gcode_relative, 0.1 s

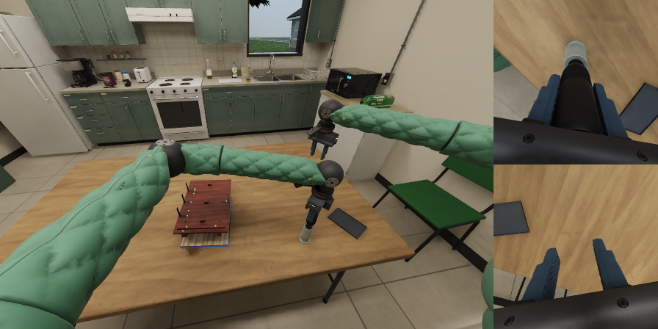R 762 -457 1042, 0 0 -100, 82 57 0, 40. L 524 -342 931, 0 0 -100, 64 -77 0, 36. Base. Camera 151 -23 1490, 79 -13 -60, -16 -99 0

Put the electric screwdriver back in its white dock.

T2 G91 G1 X0.1 Y-0.1 Z-4.3 A0.0 B0.0 C0.0 S26.1
